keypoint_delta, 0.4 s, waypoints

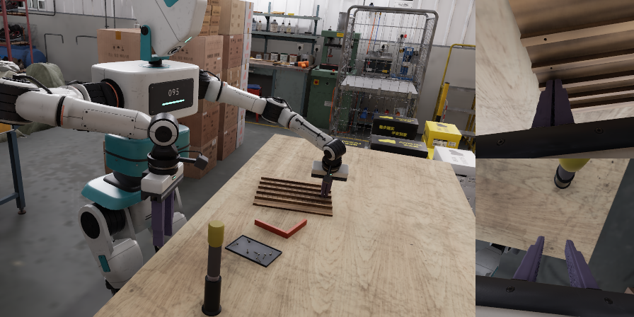R -141 501 804, -1 100 0, -23 0 -97, 38. L 390 644 1416, 9 87 49, -98 0 19, 2. Base. Camera 678, 2 35 94, 100 -7 0

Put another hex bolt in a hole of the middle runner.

L500500500505500499496500501 B500500500
